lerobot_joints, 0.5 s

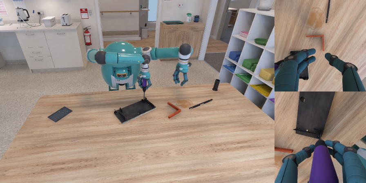R joints 136 17 -84 86 111 -81 -129, 366 164 910, -5 1 -100, -71 -70 3, 24, tips 0 -20 144, 12 20 146, -12 21 146. L joints 109 86 -55 87 -79 111 54, 522 379 1023, 0 0 -100, 91 41 0, 24, tips 0 21 145, 12 -20 147, -12 -20 147. Torso joints 375. Base. Camera 1442 -44 1586, -83 12 -55, 14 99 0
{"right_j1.pos": 136.4, "right_j2.pos": 17.4, "right_j3.pos": -83.6, "right_j4.pos": 86.3, "right_j5.pos": 111.3, "right_j6.pos": -81.1, "right_j7.pos": -128.8, "right_grip.pos": 19, "right_thumb_x.pos": 0.0, "right_thumb_y.pos": -20.4, "right_thumb_z.pos": 144.1, "right_index_x.pos": 11.5, "right_index_y.pos": 20.1, "right_index_z.pos": 145.6, "right_middle_x.pos": -11.5, "right_middle_y.pos": 21.2, "right_middle_z.pos": 145.7, "left_j1.pos": 109.2, "left_j2.pos": 85.6, "left_j3.pos": -55.2, "left_j4.pos": 86.9, "left_j5.pos": -79.5, "left_j6.pos": 111.0, "left_j7.pos": 54.4, "left_grip.pos": 19, "left_thumb_x.pos": 0.0, "left_thumb_y.pos": 20.9, "left_thumb_z.pos": 145.3, "left_index_x.pos": 11.5, "left_index_y.pos": -20.0, "left_index_z.pos": 146.5, "left_middle_x.pos": -11.5, "left_middle_y.pos": -19.8, "left_middle_z.pos": 146.7, "t1.pos": 375.3, "forward.pos": 0.0, "left.pos": 0.0, "turn_left.pos": 0.0}

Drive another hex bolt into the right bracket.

{"right_j1.pos": 135.9, "right_j2.pos": 17.2, "right_j3.pos": -83.9, "right_j4.pos": 86.3, "right_j5.pos": 110.9, "right_j6.pos": -80.8, "right_j7.pos": -128.7, "right_grip.pos": 7, "right_thumb_x.pos": 0.0, "right_thumb_y.pos": 6.6, "right_thumb_z.pos": 131.7, "right_index_x.pos": 11.5, "right_index_y.pos": -0.8, "right_index_z.pos": 137.6, "right_middle_x.pos": -11.5, "right_middle_y.pos": -3.6, "right_middle_z.pos": 134.9, "left_j1.pos": 109.2, "left_j2.pos": 85.6, "left_j3.pos": -55.2, "left_j4.pos": 86.8, "left_j5.pos": -79.5, "left_j6.pos": 110.9, "left_j7.pos": 54.3, "left_grip.pos": 19, "left_thumb_x.pos": 0.0, "left_thumb_y.pos": 21.6, "left_thumb_z.pos": 145.4, "left_index_x.pos": 11.5, "left_index_y.pos": -20.1, "left_index_z.pos": 146.5, "left_middle_x.pos": -11.5, "left_middle_y.pos": -20.6, "left_middle_z.pos": 146.8, "t1.pos": 375.3, "forward.pos": 0.0, "left.pos": -0.1, "turn_left.pos": 0.0}
